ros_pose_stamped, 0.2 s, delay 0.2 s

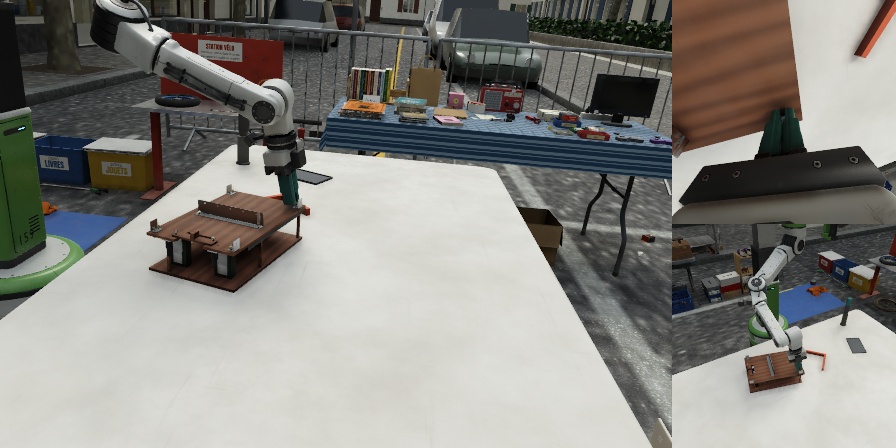R 826 -234 862, 18 10 -98, 25 96 15, 6. Base. Camera 1058 -1394 1266, -10 93 -36, 99 13 7
pose: {position: {x: 0.8260, y: -0.2341, z: 0.8617}, orientation: {x: 0.134, y: 0.986, z: 0.063, w: 0.081}}
gripper: {position: 0.0061}
base: {forward: 0.0000, left: 0.0000, turn_left: 0.000}

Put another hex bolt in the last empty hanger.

pose: {position: {x: 0.8261, y: -0.2356, z: 0.8600}, orientation: {x: 0.133, y: 0.986, z: 0.063, w: 0.081}}
gripper: {position: 0.0000}
